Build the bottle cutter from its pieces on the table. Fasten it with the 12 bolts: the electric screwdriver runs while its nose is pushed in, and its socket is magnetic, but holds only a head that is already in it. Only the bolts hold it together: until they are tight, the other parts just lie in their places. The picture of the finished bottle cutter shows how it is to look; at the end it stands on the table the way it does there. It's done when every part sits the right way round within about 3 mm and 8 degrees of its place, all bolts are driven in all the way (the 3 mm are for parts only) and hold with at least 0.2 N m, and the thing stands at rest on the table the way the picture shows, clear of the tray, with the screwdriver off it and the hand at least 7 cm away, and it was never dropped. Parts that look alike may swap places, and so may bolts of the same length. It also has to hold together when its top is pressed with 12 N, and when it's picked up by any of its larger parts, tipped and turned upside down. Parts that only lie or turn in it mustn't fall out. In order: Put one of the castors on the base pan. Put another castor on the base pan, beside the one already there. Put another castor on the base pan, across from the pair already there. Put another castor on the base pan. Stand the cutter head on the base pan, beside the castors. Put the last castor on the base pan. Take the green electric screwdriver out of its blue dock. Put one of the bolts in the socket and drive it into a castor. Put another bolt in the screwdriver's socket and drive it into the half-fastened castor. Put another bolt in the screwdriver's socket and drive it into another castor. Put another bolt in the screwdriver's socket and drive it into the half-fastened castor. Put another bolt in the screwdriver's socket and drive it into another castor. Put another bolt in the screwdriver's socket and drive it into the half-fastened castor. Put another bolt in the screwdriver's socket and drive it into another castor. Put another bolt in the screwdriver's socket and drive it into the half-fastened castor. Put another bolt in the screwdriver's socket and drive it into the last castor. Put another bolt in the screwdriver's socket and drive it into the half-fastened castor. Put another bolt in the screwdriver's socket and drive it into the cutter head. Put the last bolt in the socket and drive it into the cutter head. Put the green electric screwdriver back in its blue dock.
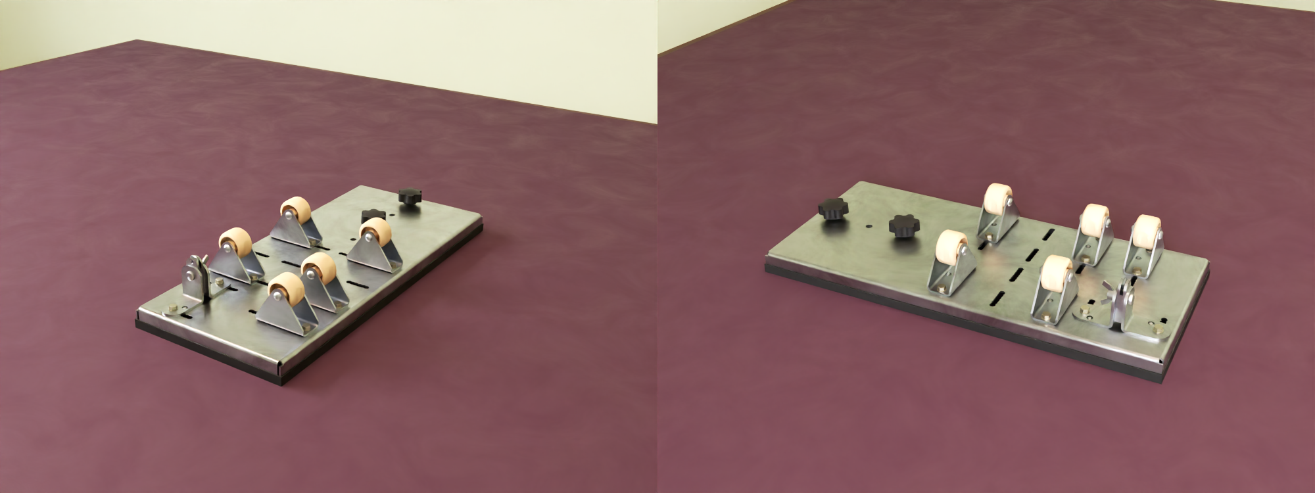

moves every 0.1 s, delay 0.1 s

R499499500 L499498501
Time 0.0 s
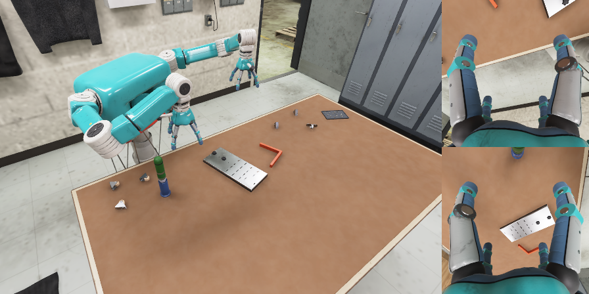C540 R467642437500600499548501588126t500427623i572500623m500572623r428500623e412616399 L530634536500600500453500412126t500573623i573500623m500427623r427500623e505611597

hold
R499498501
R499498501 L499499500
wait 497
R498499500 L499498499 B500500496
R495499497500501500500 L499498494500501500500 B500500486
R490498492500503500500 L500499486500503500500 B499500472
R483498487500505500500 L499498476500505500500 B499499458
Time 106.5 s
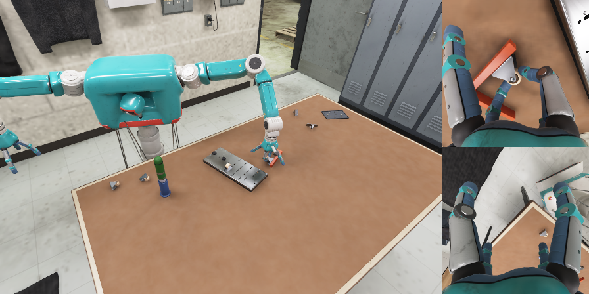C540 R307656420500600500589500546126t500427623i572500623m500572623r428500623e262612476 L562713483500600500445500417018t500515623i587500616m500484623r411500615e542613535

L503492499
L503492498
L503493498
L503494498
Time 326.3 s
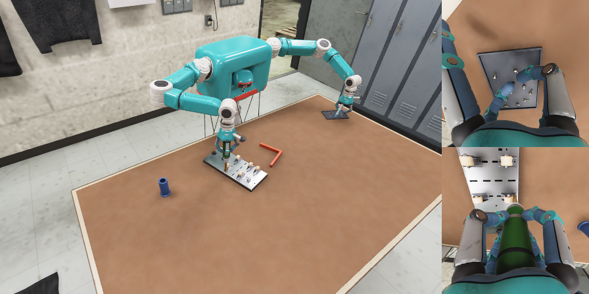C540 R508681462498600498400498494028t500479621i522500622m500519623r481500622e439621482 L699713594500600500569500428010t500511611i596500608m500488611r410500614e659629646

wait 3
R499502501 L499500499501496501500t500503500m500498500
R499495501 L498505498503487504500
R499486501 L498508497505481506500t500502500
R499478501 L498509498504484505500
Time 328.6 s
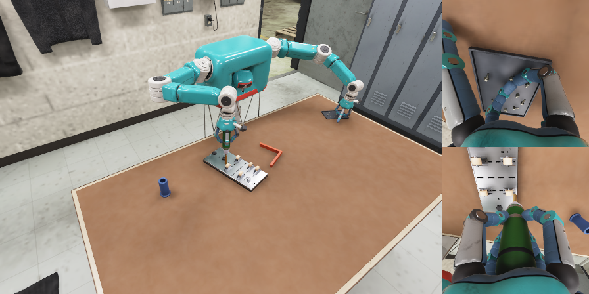C540 R507667462498600498400498494028t500479621i522500622m500519623r481500622e439616483 L698719593491599505585510448000t500506610i593500611m500494611r405500610e659635639

Li495500504m500508495r504500504
Lt500495497i494500504m500509494r504500503
L500500502i494500504m500510493r504500503
L501499503498500497500t500494496r504500503
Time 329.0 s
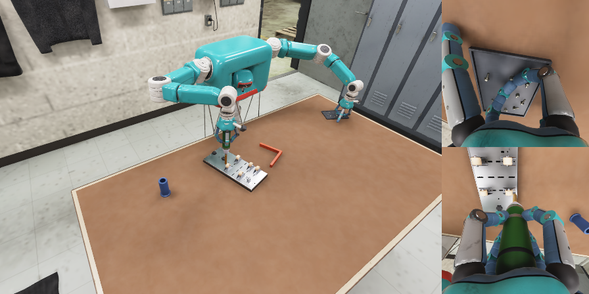C540 R507667462498600498400498494028t500479621i522500622m500519623r481500622e439616483 L698719593491599505585510448000t500505610i589500614m500494611r410500614e659635639

L501498505497500495500i494500504
L502498506497500495500r503500502
L502499505497500496500i494500503r503500502
L502499505498500497500i494500503
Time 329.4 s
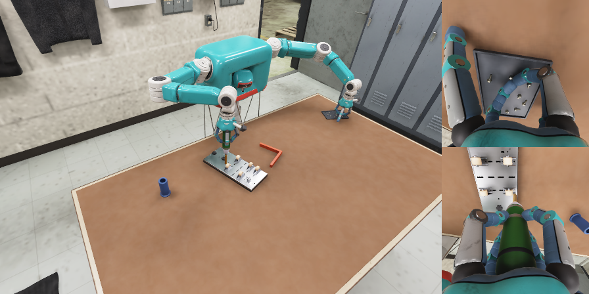C540 R507667462498600498400498494028t500479621i522500622m500519623r481500622e439616483 L699719594497600502585504448000t500505610i585500617m500495611r413500616e659633643

L501500504t500496498i498500501m500506496r501500501
L501500503499501499500t500499499i501500500m500501499r499500500
L500500502499501500500t500501500i501500500m500499500
Lt500503500i501500499m500497500
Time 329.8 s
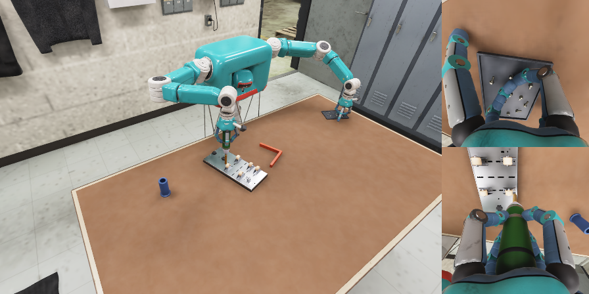C540 R507667462498600498400498494028t500479621i522500622m500519623r481500622e439616483 L699719594500600501585500448000t500505611i582500619m500494611r413500616e659632645

Lt500505500i502500499m500496500
Lt500504500m500496500
Li501500500
L500500502i501500500
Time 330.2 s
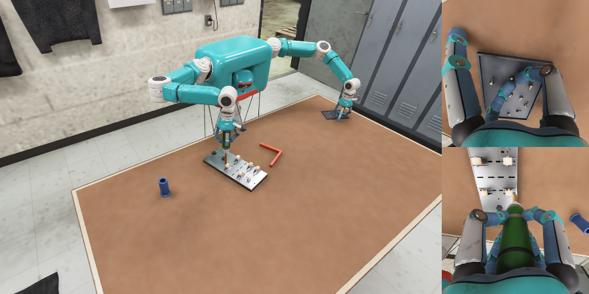C540 R507667462498600498400498494028t500479621i522500622m500519623r481500622e439616483 L699719594500600500585500447005t500509611i584500618m500491611r413500616e659632645

hold
L500502502r501500501
L500503502t500496501i511500491m500505500r491500493
hold
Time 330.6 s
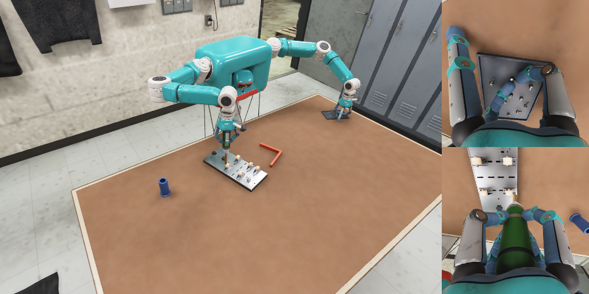C540 R507667462498600498400498494028t500479621i522500622m500519623r481500622e439616483 L699719594500600500585500447006t500510611i586500617m500490611r412500616e659633645

L500502502t500495500m500505500
Lt500499500m500501500
Lt500499498i503500497m500503497r499500499
Ri457499464 Lt500498498i500500499m500504497r502500502
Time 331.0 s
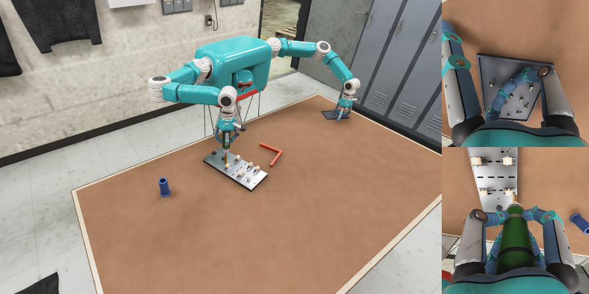C540 R507667462498600498400498494028t500479621i522500622m500519623r481500622e439616483 L699719595500600500585500447000t500506611i593500611m500494611r405500609e659633645

Ri457499464 Lt500497498i499500501m500505497r503500503
Ri457499464 Li499500501m500504498r504500503
Ri457499464 Li499500501m500505498r504500503
Ri457499463r541499463 Lt500496498i498500501m500506496r504500503
Ri457499463r541499463 Li497500502m500507496r505500504
Ri457499464r541499464 Lt500495497i497500503m500507495r506500504
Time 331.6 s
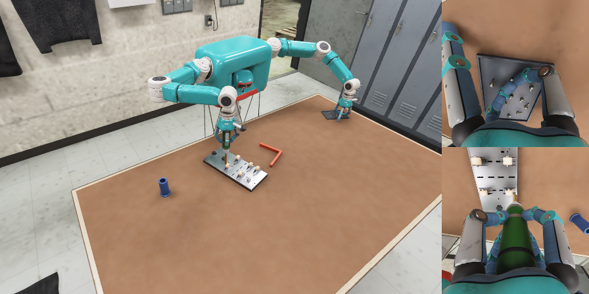C540 R507667462498600498400498494028t500479621i522500622m500519623r481500622e439616483 L699719595500600500585500447000t500506610i591500613m500494610r410500613e659633645

Ri457499464r541499464 Li494500504m500508495
Ri457499464r541499464 Lm500509494
Ri457499463r541499463 Li495500503r506500504
Ri457499463r541499463 Lt500495496
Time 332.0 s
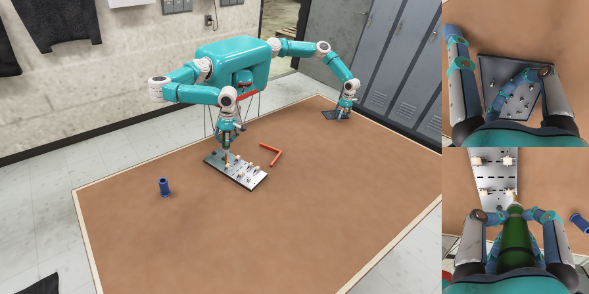C540 R507667462498600498400498494028t500479621i522500622m500519623r481500622e439616483 L700719595500600500585500447000t500506610i588500615m500495610r412500615e659633645

Ri457499464r541499464
Ri457499464r541499464 Li497500502
Ri457499464r541499464 L499500501
Ri457499463r541499463 L499497501
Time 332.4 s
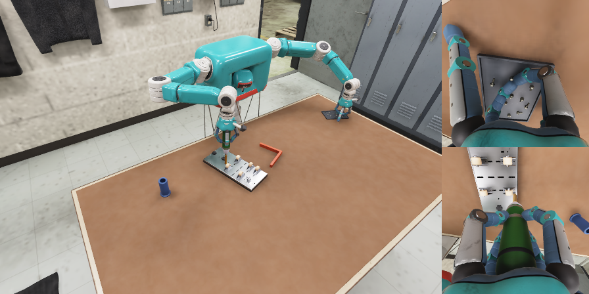C540 R507667462498600498400498494028t500479621i522500622m500519623r481500622e439616483 L700719595500600500585500447000t500506610i587500616m500495610r412500615e659633645

Ri457499463r541499463 L499493501m500508494r506500504
Ri457499464r541499464 L499488500r506500504
Ri457499464r541499464 L500485500r505500503
Ri457499464r541499464 L500486500
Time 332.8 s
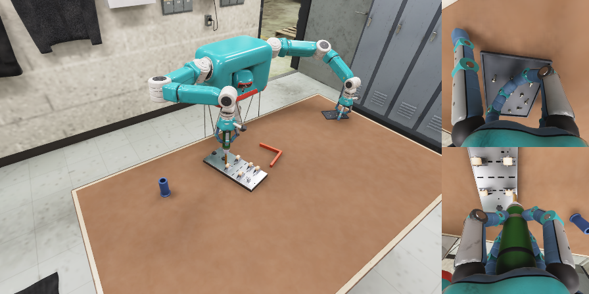C540 R507667462498600498400498494028t500479621i522500622m500519623r481500622e439616483 L699716595500600500585500447000t500506610i582500619m500495610r418500619e659631646

Ri457499463r541499463 L500488500r501500500
Ri457499463r541499463 L500491500r501500500
Ri457499464r541499464 L499494501r501500500
Ri457499464r541499464 Lr503500501
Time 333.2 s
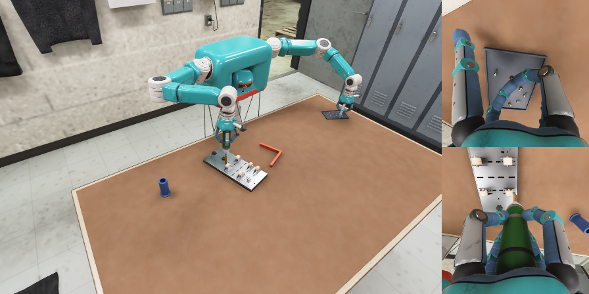C540 R507667462498600498400498494028t500479621i522500622m500519623r481500622e439616483 L700712595500600500585500447000t500506610i581500620m500495610r420500620e659629647

Ri457499464r541499464 Lr504500502
Ri457499463r541499463
Ri457499463r541499463
Ri457499464r541499464
Ri457499464r541499464
Ri457499463r541499463
Ri457499463r541499463
Ri457499463r541499463
Ri457499463r541499463
Ri457499463r541499464
Ri457499463r541499464
R500492501501502499500i457499463r541499464 L495497498499505500500
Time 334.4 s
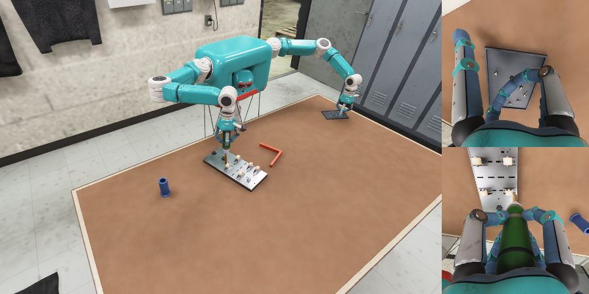C540 R507667462498600498400498494028t500479621i522500622m500519623r481500622e439616483 L699712595500600500585500447000t500506610i581500620m500495610r424500622e659629647

R500483501503505497500i457499463r541499464 L487496494497514501500
R504477503505510496500i457499463r541499464 L477495490495525502500
R512477508508514495500i457499463r541499464 L467494485493536503500
R524482515510517495500i457499463r541499464 L460493481491544502500
